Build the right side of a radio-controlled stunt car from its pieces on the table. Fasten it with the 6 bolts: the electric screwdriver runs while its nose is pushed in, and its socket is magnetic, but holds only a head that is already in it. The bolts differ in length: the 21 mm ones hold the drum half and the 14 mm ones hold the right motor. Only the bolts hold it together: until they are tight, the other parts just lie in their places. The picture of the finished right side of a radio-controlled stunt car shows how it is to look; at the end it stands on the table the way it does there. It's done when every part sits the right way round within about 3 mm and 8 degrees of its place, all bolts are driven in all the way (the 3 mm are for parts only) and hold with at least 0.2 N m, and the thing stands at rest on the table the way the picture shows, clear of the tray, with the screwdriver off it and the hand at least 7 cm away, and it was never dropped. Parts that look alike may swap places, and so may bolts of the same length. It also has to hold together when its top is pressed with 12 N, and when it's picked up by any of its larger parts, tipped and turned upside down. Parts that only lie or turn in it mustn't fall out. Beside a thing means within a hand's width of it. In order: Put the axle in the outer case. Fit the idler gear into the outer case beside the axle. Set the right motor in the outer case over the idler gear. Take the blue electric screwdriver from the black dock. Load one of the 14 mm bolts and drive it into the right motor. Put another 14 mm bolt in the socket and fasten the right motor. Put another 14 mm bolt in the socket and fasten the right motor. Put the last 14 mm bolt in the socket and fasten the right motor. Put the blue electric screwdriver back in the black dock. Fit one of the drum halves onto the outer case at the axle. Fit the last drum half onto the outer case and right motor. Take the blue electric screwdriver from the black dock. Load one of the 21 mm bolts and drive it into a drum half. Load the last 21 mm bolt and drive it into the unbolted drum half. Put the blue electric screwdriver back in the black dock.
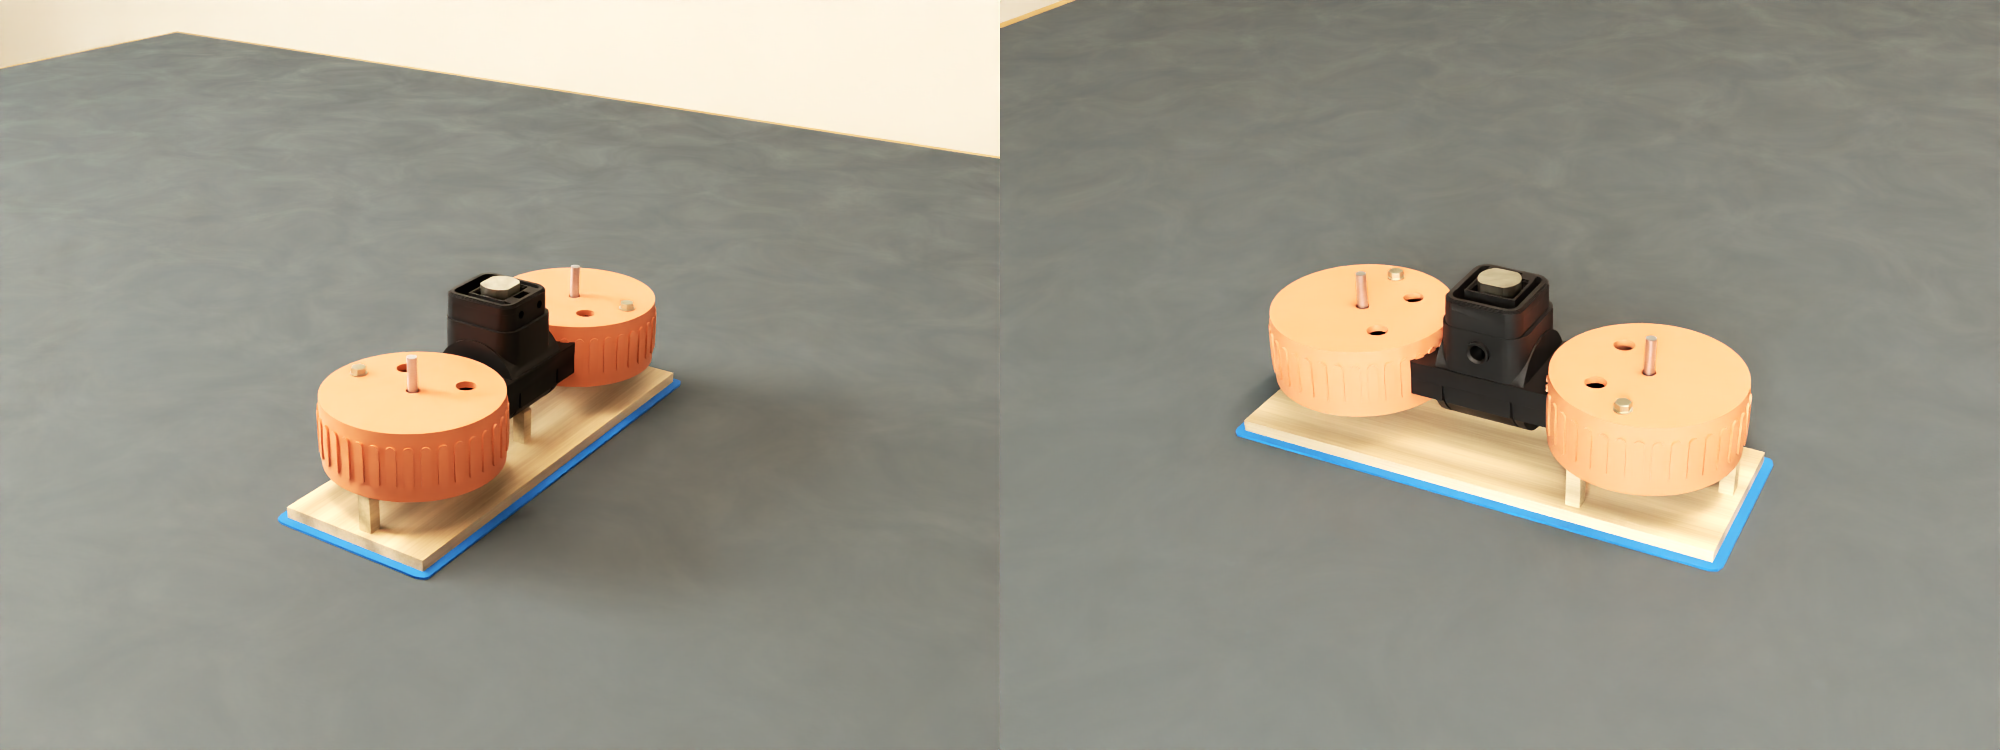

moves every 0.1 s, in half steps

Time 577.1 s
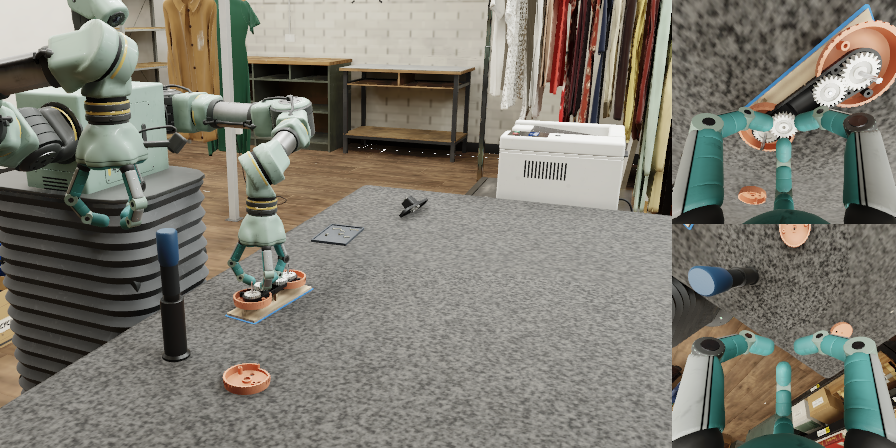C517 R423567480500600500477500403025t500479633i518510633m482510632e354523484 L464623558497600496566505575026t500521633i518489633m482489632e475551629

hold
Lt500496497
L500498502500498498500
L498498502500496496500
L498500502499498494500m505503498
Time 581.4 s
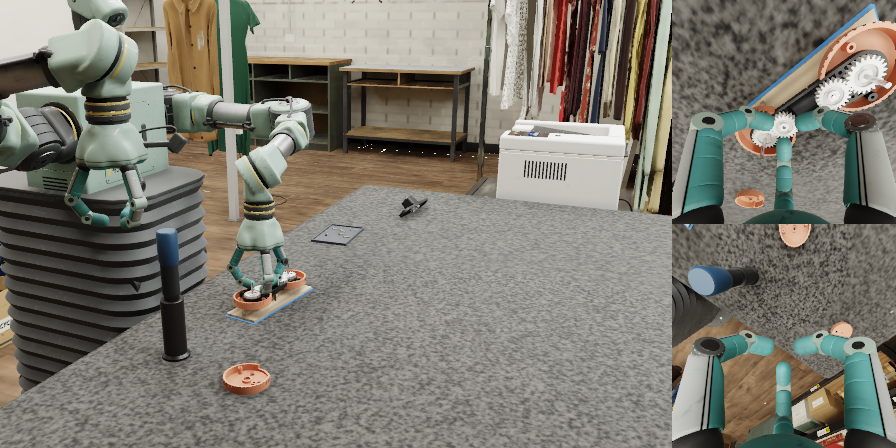C517 R423567480500600500477500403025t500479633i518510633m482510632e354523484 L463625558500600497565503576026t500522632i519490632m482490632e474551628

hold
hold
Li494503497
hold
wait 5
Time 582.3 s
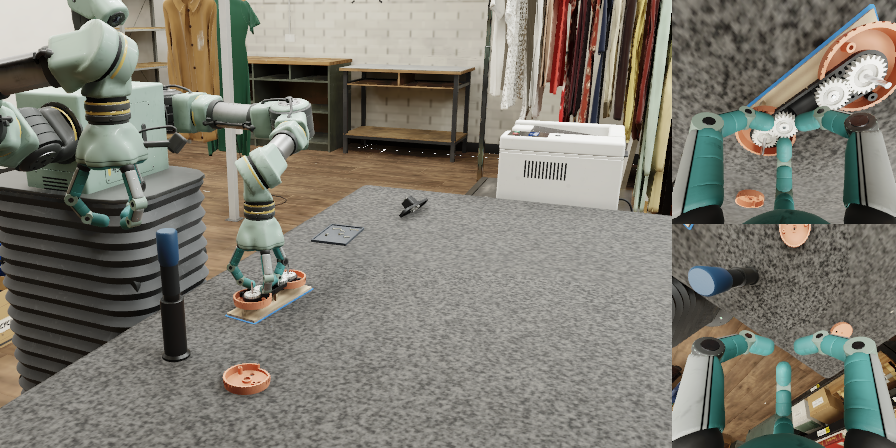C517 R423567480500600500477500403025t500479633i518510633m482510632e354523484 L463625558500600497565503576026t500522632i518490632m482490632e474551628

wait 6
Li495503497
hold
hold
L500498502500498500500t500496498i496503498m503503498
Li497502498
L500498502500496500500t500497498
L500496502500494500500m503502498
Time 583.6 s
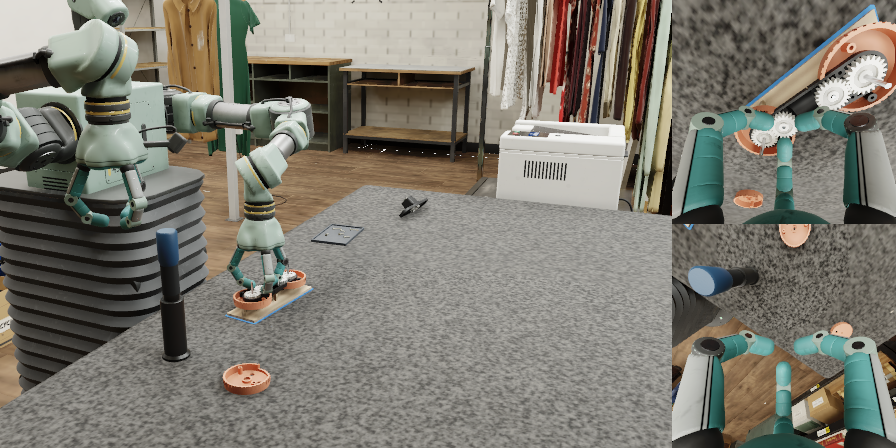C517 R423567480500600500477500403025t500479633i518510633m482510632e354523484 L463625558500600497564503577026t500522632i519490632m482491632e474551628

L498496502500490500500
L498496502500490500500
L498498502498492500500t500497499
L498498502498494500500m502501499
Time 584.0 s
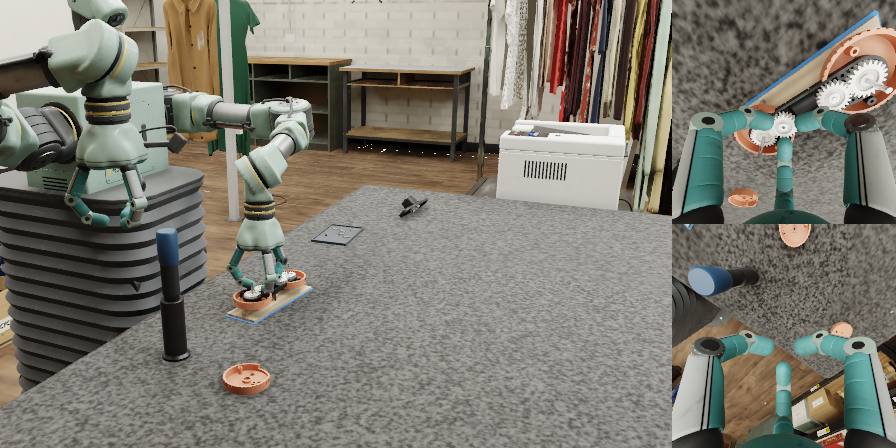C517 R423567480500600500477500403025t500479633i518510633m482510632e354523484 L463625558500600497560503580026t500521632i519490633m482491632e474551628

hold
hold
L500498502500498500500
hold
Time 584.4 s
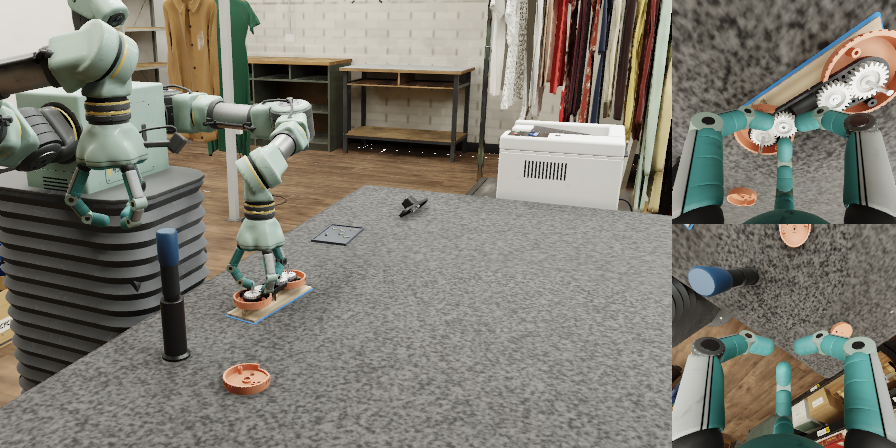C517 R423567480500600500477500403025t500479633i518510633m482510632e354523484 L464625558500600496559503581026t500521632i519490632m482491632e475552628

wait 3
Lt500498499i497502498
Lt500499500i499501500m501500500
Lt500501500i501500500m499500500
L498496502t500502500i502499500m498499500
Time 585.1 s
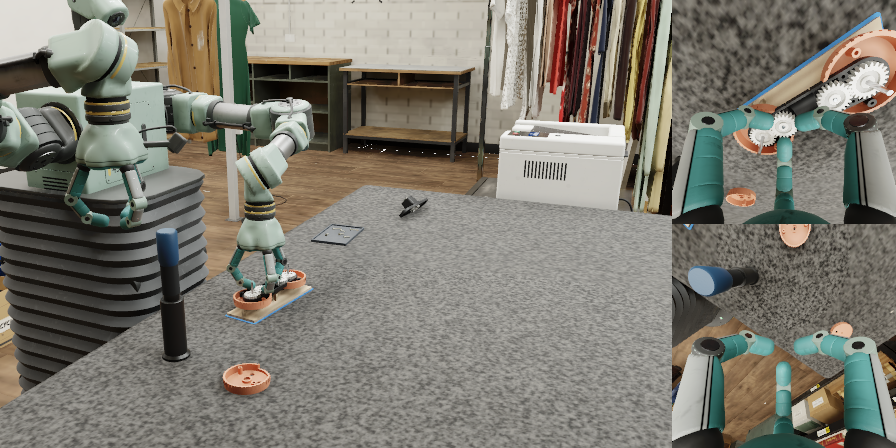C517 R423567480500600500477500403025t500479633i518510633m482510632e354523484 L464625558500600496559503581027t500522632i520490633m482490633e475552628

Lt500504500i503498500m496498500
Lt500505500i504497500m495497500
Lm496497500
hold
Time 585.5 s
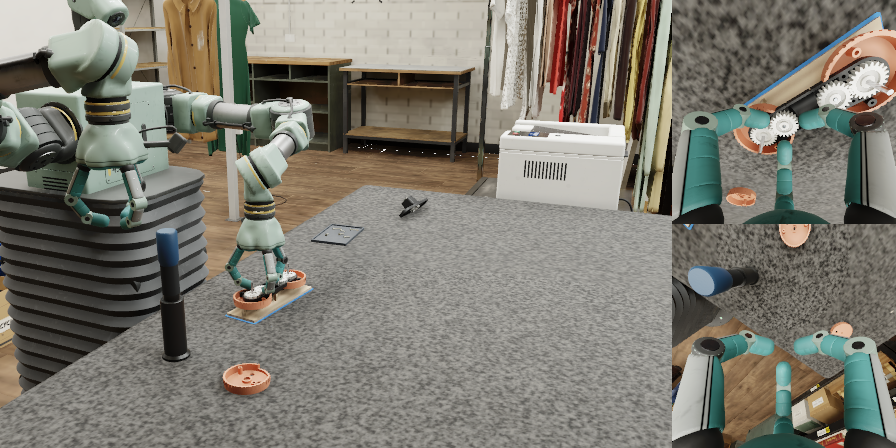C517 R423567480500600500477500403025t500479633i518510633m482510632e354523484 L463625558500600496559503581037t500527632i524487633m477487633e475552628

hold
Li500499500
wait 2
L500494502
L500486502
L500474502
L498458502
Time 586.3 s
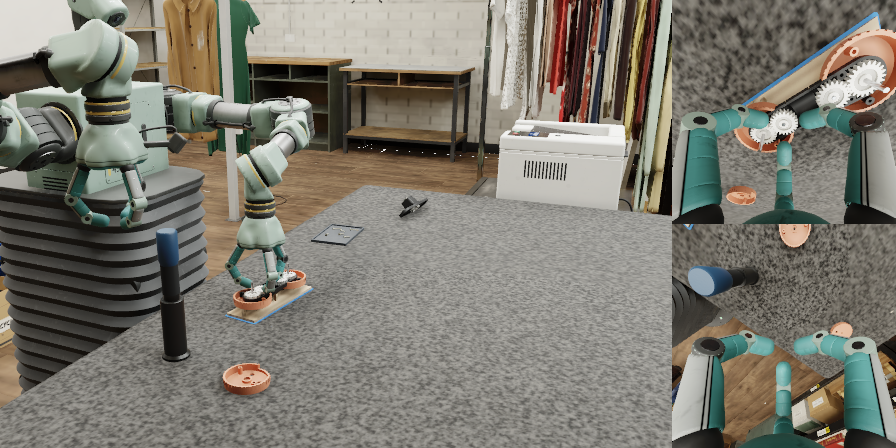C517 R423567480500600500477500403025t500479633i518510633m482510632e354523484 L464624558500600496559503581038t500527632i523486633m477487633e475551628

L498446502
L498438502
L498436502
L498444502
